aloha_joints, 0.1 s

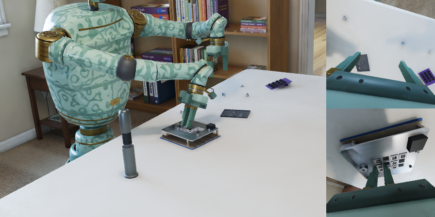R joints 86 -13 -93 47 119 -133 30, 522 -4 811, -9 -44 -89, 98 -19 0, 16. L joints 59 65 -40 112 128 -134 87, 452 365 915, 0 0 -100, 1 100 0, 110. Torso joints 257. Base. Camera 1481 -1357 1476, -58 74 -34, 80 59 -8
[1.035, 1.133, -0.703, 1.962, 2.237, -2.338, 1.525, 1.00, 1.496, -0.220, -1.631, 0.814, 2.078, -2.318, 0.525, 0.15, 0.257, 0.000, 0.000, 0.000]

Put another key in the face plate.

[1.036, 1.132, -0.704, 1.963, 2.237, -2.339, 1.527, 1.00, 1.496, -0.222, -1.631, 0.812, 2.077, -2.317, 0.524, 0.11, 0.257, 0.000, 0.000, 0.000]
